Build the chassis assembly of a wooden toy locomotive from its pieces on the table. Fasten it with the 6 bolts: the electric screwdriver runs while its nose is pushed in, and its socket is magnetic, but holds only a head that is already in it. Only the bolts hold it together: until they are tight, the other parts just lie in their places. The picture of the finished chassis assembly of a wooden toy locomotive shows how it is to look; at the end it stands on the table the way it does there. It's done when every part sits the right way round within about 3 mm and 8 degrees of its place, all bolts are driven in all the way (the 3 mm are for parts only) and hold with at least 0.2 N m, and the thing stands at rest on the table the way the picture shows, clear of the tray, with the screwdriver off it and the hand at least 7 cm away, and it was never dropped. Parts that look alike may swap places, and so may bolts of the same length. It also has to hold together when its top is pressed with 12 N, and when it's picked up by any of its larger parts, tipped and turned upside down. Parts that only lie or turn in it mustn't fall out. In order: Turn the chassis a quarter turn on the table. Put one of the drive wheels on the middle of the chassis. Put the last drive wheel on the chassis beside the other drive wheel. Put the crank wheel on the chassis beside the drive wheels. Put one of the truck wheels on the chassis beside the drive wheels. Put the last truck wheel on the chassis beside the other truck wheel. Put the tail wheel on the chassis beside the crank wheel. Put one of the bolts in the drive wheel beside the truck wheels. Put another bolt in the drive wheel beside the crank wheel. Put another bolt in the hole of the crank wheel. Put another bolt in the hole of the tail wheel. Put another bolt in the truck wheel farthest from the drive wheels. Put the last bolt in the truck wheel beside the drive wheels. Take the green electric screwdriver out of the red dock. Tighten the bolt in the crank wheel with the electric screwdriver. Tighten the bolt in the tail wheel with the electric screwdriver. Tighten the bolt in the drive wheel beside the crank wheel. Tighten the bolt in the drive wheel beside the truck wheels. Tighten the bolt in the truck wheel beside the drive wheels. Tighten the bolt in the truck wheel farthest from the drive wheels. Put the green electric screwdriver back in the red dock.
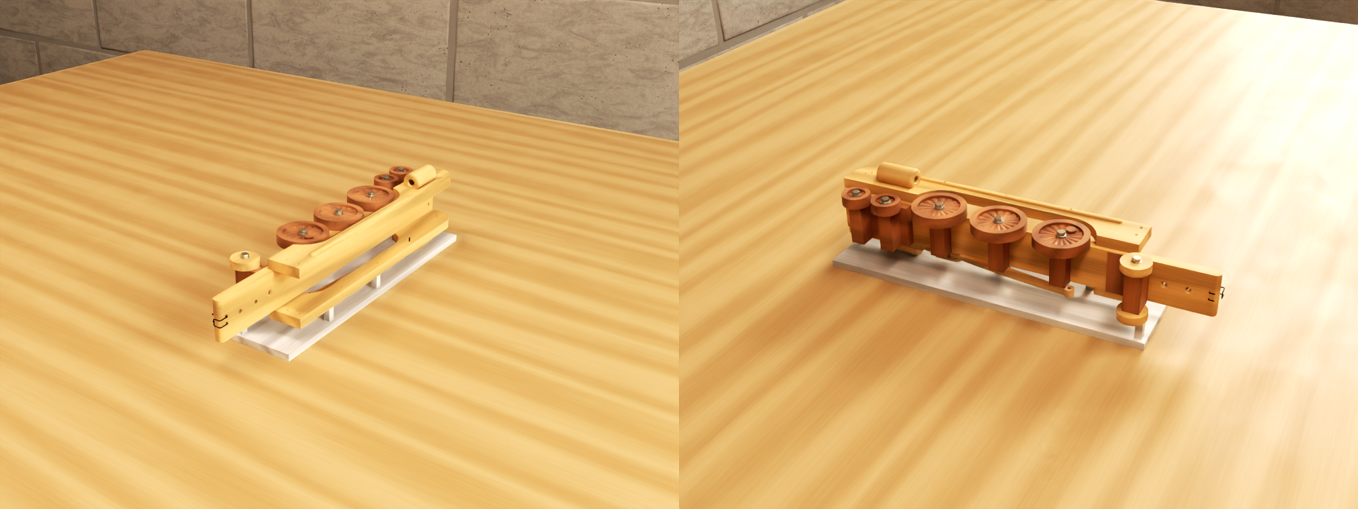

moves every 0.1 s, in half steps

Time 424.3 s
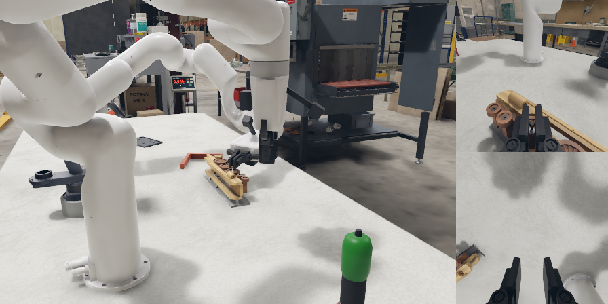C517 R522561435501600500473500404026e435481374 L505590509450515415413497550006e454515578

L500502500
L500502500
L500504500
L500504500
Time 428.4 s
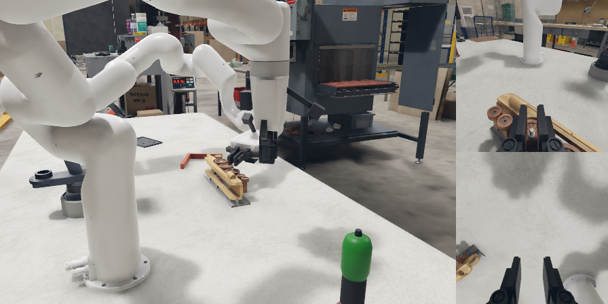C517 R522561435501600500473500404026e435481374 L505588509450515415413497550011e453516584

hold
hold
hold
Le498512523
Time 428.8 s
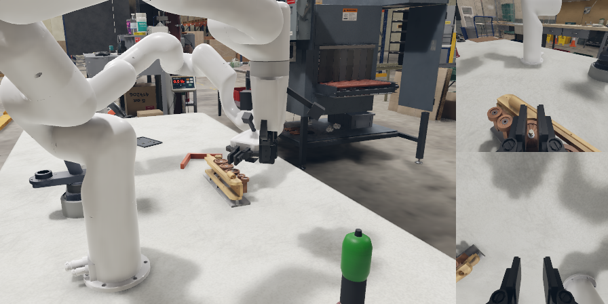C517 R522561435501600500473500404026e435481374 L505587509450515415413497550011e453516584

hold
hold
hold
L500500500
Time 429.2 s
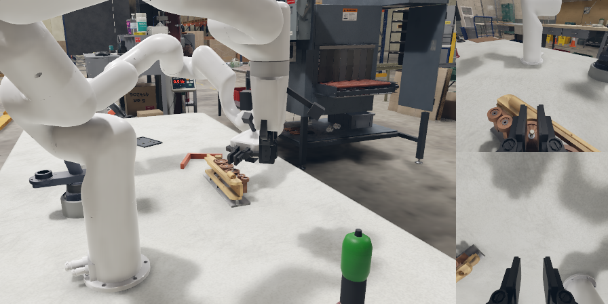C517 R522561435501600500473500404026e435481374 L505587509450515415414497550011e452517587

hold
hold
hold
hold
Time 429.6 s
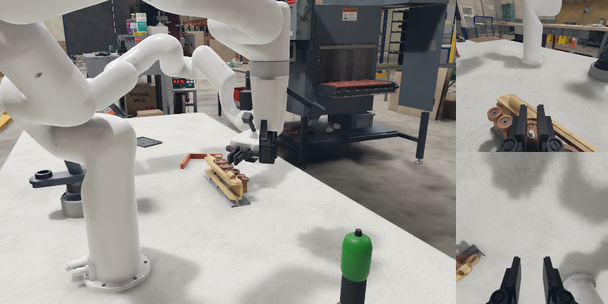C517 R522561435501600500473500404026e435481374 L505587509450515415413497550011e452517587

hold
hold
hold
hold
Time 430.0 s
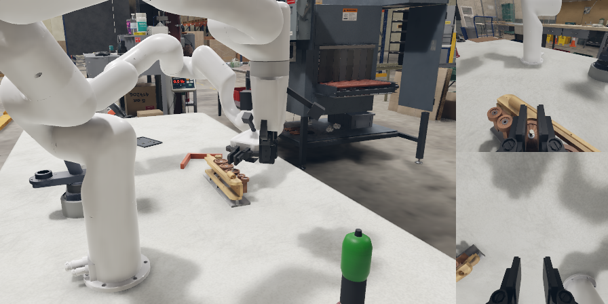C517 R522561435501600500473500404026e435481374 L505587509450515415413497550011e452517587

hold
hold
hold
hold
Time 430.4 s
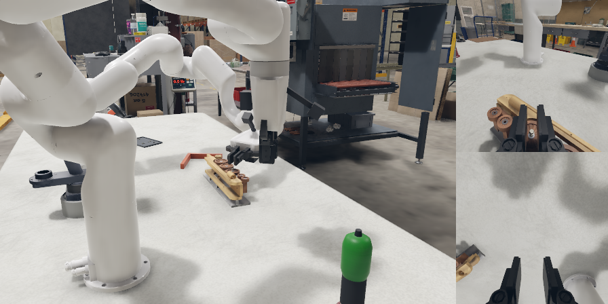C517 R522561435501600500473500404026e435481374 L505587509450515415413497550011e452517587

hold
hold
hold
hold
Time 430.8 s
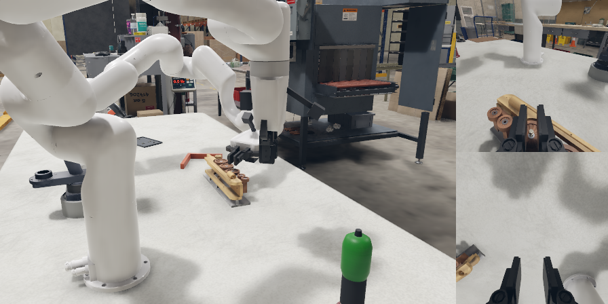C517 R522561435501600500473500404026e435481374 L505587509450515415413497550011e452517587

hold
hold
hold
hold
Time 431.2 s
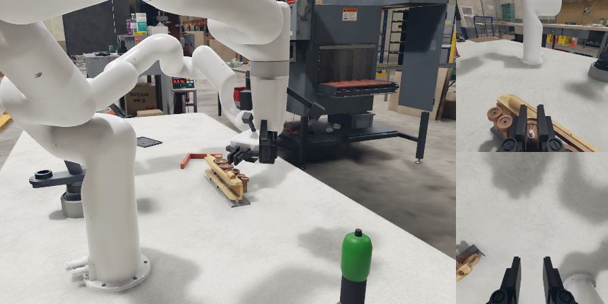C517 R522561435501600500473500404026e435481374 L505587509450515415413497550011e452517587

hold
hold
hold
hold
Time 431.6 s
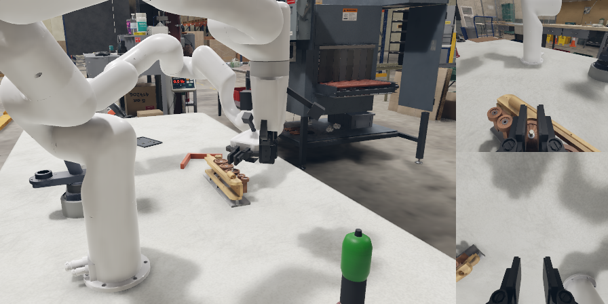C517 R522561435501600500473500404026e435481374 L505587509450515415413497550011e452517587

hold
hold
hold
hold
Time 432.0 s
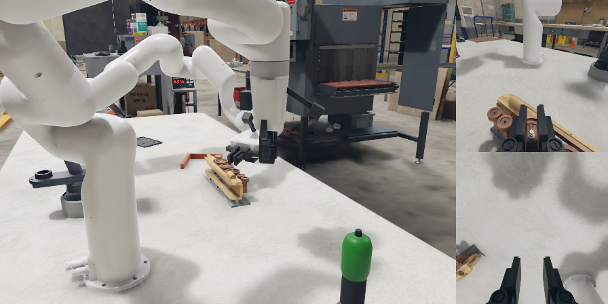C517 R522561435501600500473500404026e435481374 L505587509450515415413497550011e452517587

hold
L500498500
L499492502
L493486510503500500500
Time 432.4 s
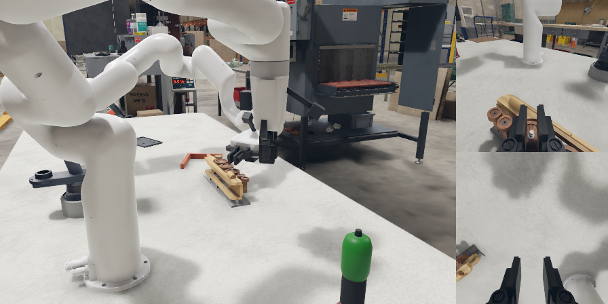C517 R522561435501600500473500404026e435481374 L505586509450515415413497550011e452517587

L485484524509498502500
L473484543516498505500
L458484563522496507500
L447486575527496507500
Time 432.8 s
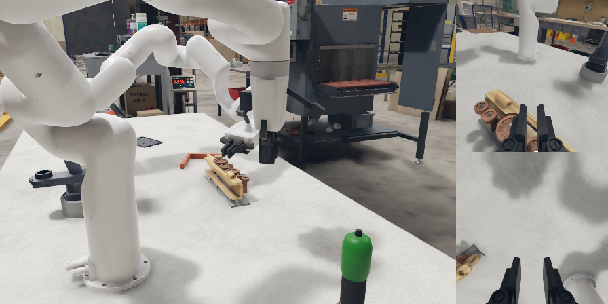C517 R522561435501600500473500404026e435481374 L499583518451522416413489548011e446507589

L444490583530494507500
L438496584530494510500
L440496590533492509500
L438498586533492509500
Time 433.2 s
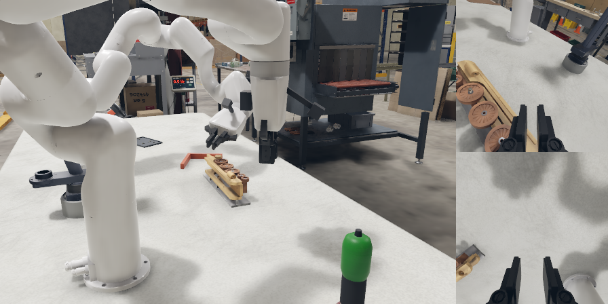C517 R522561435501600500473500404026e435481374 L488582533454536419412476540011e432492589

L444494585531492508500
L442498589530490507505
L440500590532488507500
L441502583530488507500
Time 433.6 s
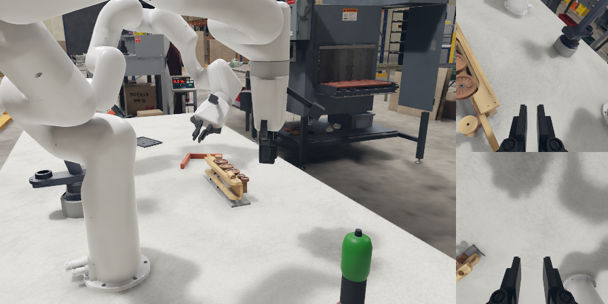C517 R522561435501600500473500404026e435481374 L476581552458551425410464526011e419482584

L441498586530488507500
L443498590531486505500
L443498587531486505500
L442500589529486504500
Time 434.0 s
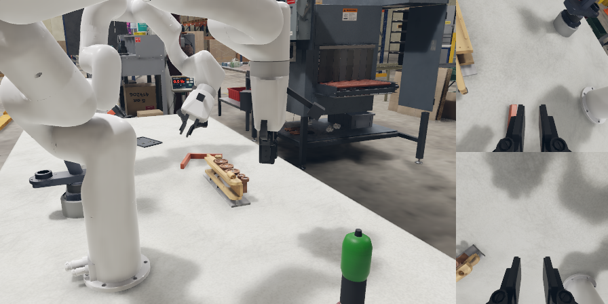C517 R522561435501600500473500404026e435481374 L462581572463566435411456506017e408476578

L440502590529484504500
L442502589530484503500
L440504587528484503500
L440502590529482501500
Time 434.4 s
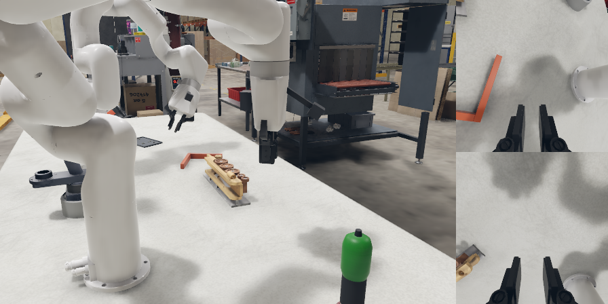C517 R522561435501600500473500404026e435481374 L451582588468577444412455488016e399473572

L440502587529480501500
L441500586529480501500
L441502586527480500500
L439502592528480499500
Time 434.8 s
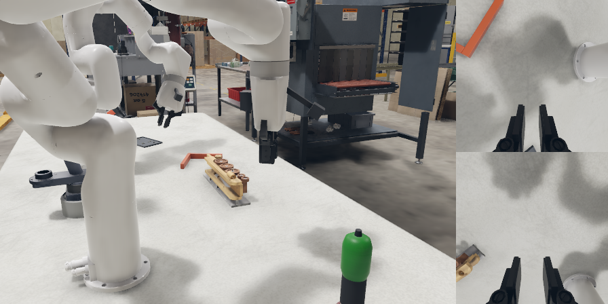C517 R522561435501600500473500404026e435481374 L438582607475586456416458466016e392472567

L443504590527480497500
L444508588525480496500
L443510590525478496500
L443514590525476496500
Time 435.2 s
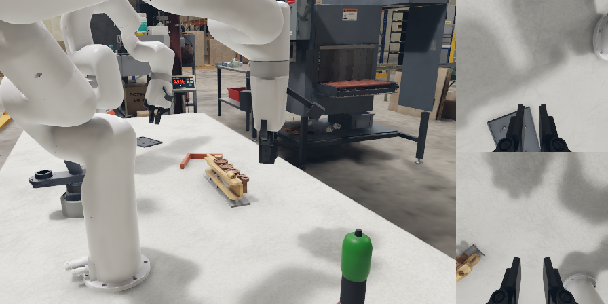C517 R522561435501600500473500404026e435481374 L425583628484594471423470444016e389472566

L443516590526476495500
L446524587525478493500
L446532582523478492500
L450542577523478492500
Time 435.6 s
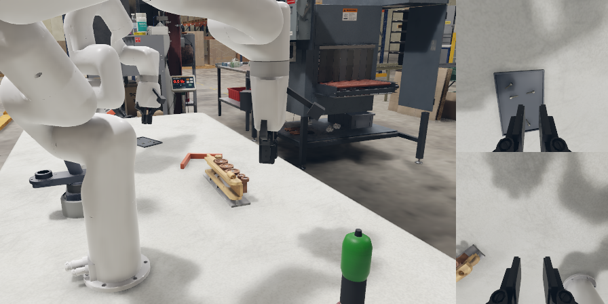C517 R522561435501600500473500404026e435481374 L413588646492598485433483428016e389472570

L454548573523478492500
L462552561520480493500
L470548547515484494500
L480540530511490496500
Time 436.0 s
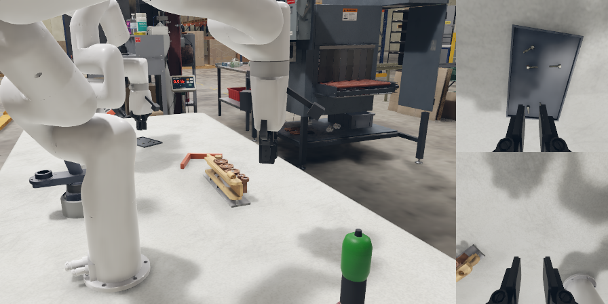C517 R522561435501600500473500404026e435481374 L404598659498600497444496417016e391473579

L491524516507496498500
L498514506504498498500
hold
hold
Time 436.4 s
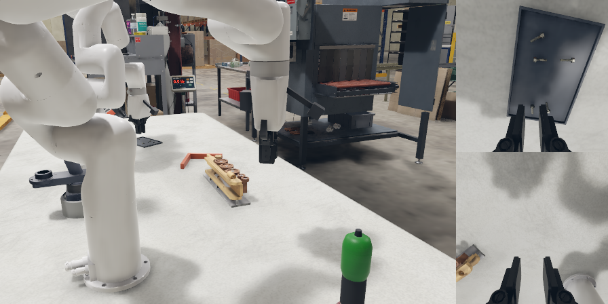C517 R522561435501600500473500404026e435481374 L403601661500600500446500416016e392474582

hold
hold
hold
hold
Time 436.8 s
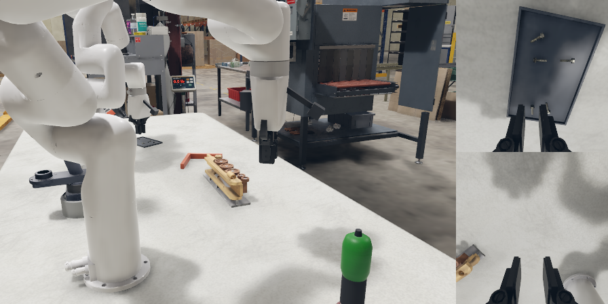C517 R522561435501600500473500404026e435481374 L403601661500600500446500416016e392474582

hold
hold
hold
hold
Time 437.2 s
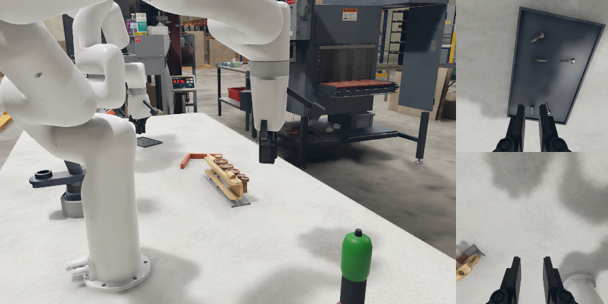C517 R522561435501600500473500404026e435481374 L403601661500600500446500416016e392474582

hold
hold
hold
hold
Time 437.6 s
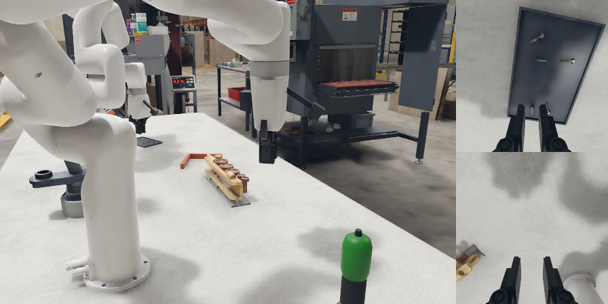C517 R522561435501600500473500404026e435481374 L403601661500600500446500416016e392474582

hold
hold
hold
hold
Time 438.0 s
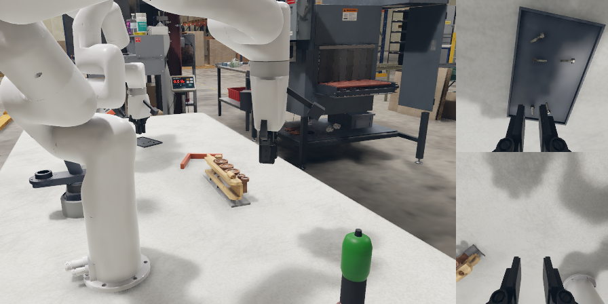C517 R522561435501600500473500404026e435481374 L403601661500600500446500416016e392474582

hold
hold
hold
hold
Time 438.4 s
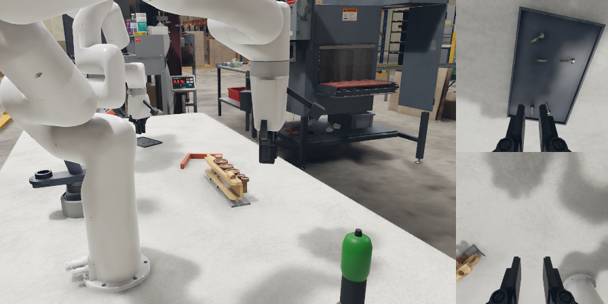C517 R522561435501600500473500404026e435481374 L403601661500600500446500416016e392474582

hold
hold
hold
hold
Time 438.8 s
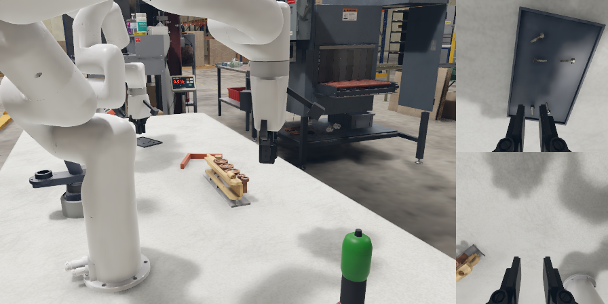C517 R522561435501600500473500404026e435481374 L403601661500600500446500416016e392474582

hold
hold
hold
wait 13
L500502500500500500495
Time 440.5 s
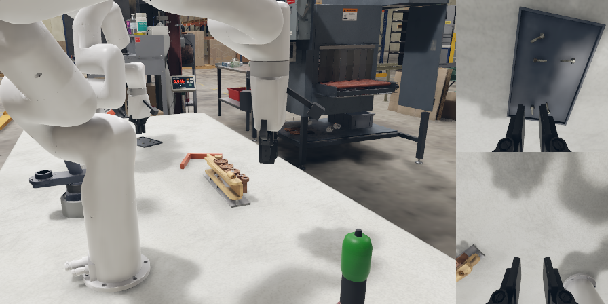C517 R522561435501600500473500404026e435481374 L403601661500600500446500416016e392474582

L500506500
L501514498
L501522498500498500505
L501526498
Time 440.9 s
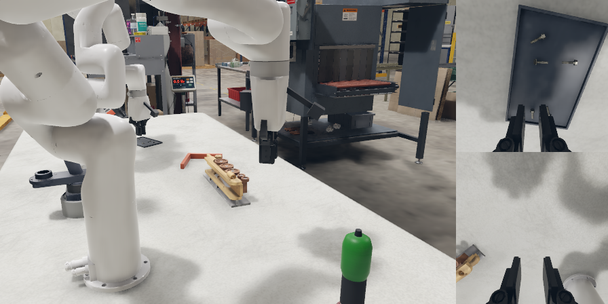C517 R522561435501600500473500404026e435481374 L403604661500600500446500416016e393475584

L501524498
L500518500
L500512500501500498514
L500508500
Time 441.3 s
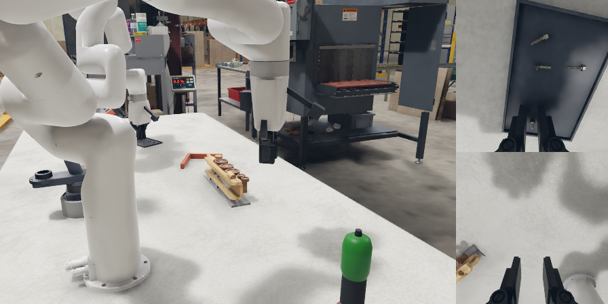C517 R522561435501600500473500404026e435481374 L403608661500600500446500416013e394476587

L500502500500500500495
hold
L498502499
hold
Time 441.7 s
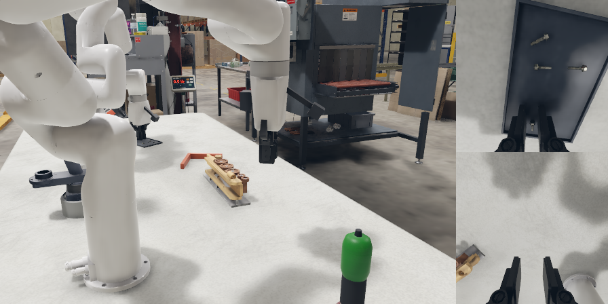C517 R522561435501600500473500404026e435481374 L403609661500600500446500416011e394476587

hold
hold
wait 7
L500502500
hold
